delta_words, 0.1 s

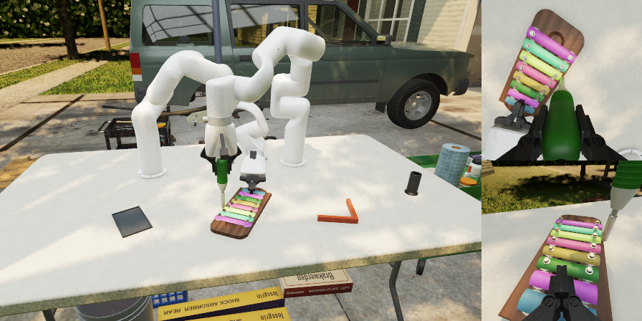R 42 555 988, -11 33 -94, -99 0 12, 0. L -63 423 890, 1 100 -1, -98 1 -17, 35. Camera 1360, 0 41 91, 100 0 0

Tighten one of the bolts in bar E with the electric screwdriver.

R left 1 down 5 tipaway 1 L left 2 up 10 tipaway 0 close 35
